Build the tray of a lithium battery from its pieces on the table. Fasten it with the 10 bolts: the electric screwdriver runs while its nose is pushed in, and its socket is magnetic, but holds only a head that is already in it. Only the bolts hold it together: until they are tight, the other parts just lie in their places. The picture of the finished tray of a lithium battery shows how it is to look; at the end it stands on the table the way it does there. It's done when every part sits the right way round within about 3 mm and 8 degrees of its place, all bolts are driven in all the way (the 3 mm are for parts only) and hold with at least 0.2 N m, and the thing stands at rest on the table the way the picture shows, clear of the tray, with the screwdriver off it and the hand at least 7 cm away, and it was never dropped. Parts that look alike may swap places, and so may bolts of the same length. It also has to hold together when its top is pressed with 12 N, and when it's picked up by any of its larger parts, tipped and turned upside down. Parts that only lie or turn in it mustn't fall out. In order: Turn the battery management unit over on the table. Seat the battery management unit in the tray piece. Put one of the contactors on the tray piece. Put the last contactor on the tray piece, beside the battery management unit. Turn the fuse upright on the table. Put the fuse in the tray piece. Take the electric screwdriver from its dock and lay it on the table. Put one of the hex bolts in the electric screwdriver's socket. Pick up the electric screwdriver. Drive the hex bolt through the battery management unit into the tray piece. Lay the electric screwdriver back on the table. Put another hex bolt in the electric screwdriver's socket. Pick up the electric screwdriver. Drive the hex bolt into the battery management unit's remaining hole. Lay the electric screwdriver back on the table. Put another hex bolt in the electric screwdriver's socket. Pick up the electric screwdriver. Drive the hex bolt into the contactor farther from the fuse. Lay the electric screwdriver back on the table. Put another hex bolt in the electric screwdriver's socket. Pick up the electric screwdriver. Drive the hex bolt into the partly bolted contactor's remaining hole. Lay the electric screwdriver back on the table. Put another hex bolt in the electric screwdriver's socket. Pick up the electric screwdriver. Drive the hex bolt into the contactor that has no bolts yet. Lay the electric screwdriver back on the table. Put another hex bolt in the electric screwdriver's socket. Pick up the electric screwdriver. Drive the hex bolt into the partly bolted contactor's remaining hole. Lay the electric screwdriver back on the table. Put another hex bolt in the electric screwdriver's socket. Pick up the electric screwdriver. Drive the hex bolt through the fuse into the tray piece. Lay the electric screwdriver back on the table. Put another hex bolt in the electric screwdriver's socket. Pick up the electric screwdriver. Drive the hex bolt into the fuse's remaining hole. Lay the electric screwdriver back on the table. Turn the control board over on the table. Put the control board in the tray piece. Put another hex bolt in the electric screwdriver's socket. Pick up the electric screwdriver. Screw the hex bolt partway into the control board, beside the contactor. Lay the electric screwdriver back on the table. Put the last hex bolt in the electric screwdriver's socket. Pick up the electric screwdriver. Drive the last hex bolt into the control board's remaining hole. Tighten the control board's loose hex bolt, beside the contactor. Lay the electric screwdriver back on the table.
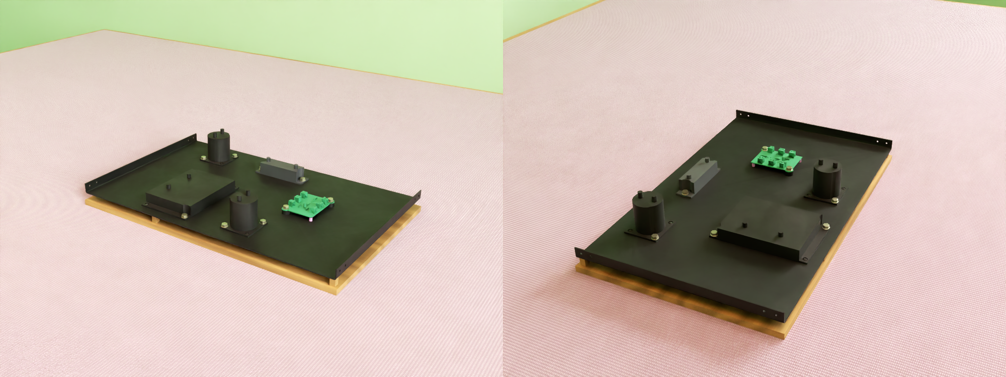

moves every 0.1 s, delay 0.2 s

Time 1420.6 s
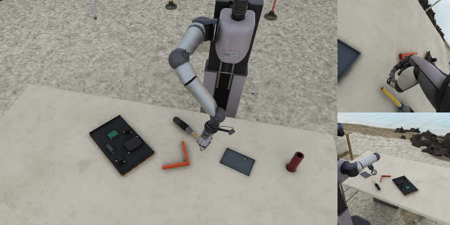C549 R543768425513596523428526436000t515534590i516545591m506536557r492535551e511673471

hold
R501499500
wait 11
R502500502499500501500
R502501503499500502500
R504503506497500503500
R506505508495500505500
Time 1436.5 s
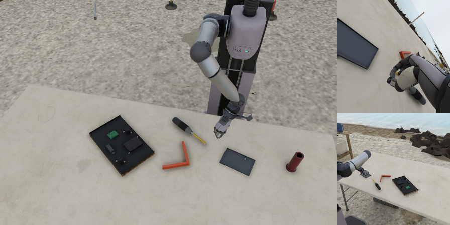C549 R568765441499600501425500434000t515535590i516543590m506536557r492535551e543667478

B462552499
B464551499
B467547499
B471541499
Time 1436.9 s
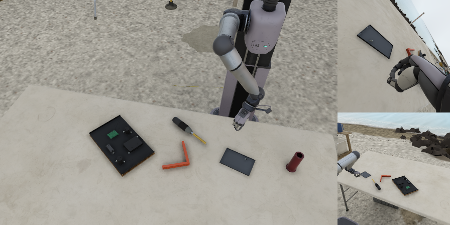C549 R594765452499600501425499434000t515535590i516543590m506536557r492535551e568667489

B475534499
B481527499
B488518499
B494508500
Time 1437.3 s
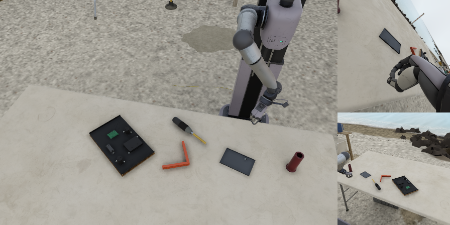C549 R613765460499600501425499434000t515535590i516543590m506536557r492535551e586667496

hold
hold
R499500500
hold
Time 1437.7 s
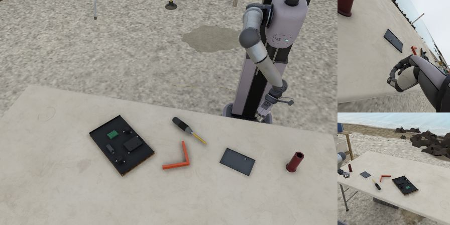C549 R617765461499600501425499434000t515535590i516543590m506536557r492535551e588667497

hold
hold
hold
hold
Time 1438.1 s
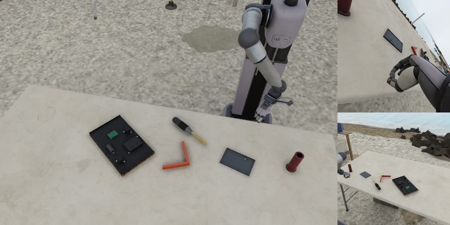C549 R617765461499600501425499434000t515535590i516543590m506536557r492535551e588667497

hold
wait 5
R491499500
R471499500
R452498500
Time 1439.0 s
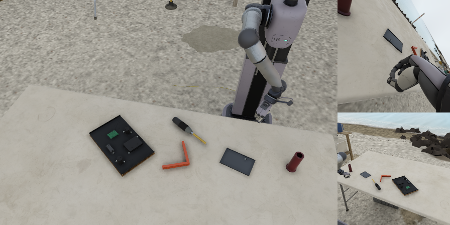C549 R616766461499600501425500434000t515535590i516543590m506536557r492535551e588667497

R441498501
R439498502
R440497502
R440497502
